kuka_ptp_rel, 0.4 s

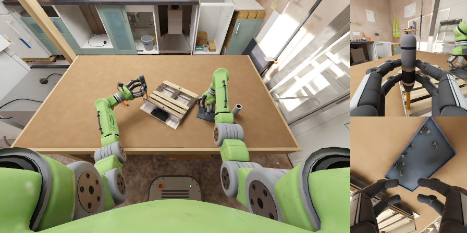R joints 4 18 43 43 72 -150 -138, 562 -188 797, -16 18 -97, -94 -34 9, 34, tips 18 -25 130, 18 25 130, -18 25 130, -18 -25 130. L joints 24 8 35 50 115 -88 27, 670 200 922, 65 -76 0, -76 -65 -2, 23, tips 18 19 145, 18 -20 146, -18 -19 146, -18 20 146. Torso joints 627. Base. Head 0 58. Camera 101 0 1459, 53 0 -85, 0 -100 0

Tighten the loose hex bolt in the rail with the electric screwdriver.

R: PTP_REL {A1 0.02, A2 -0.24, A3 0.26, A4 0.07, A5 0.13, A6 -0.14, A7 0.10}
R: GRIP(33.7)
L: PTP_REL {A1 0.10, A2 -1.19, A3 1.88, A4 1.66, A5 -0.56, A6 -0.17, A7 2.45}
L: GRIP(8.1)
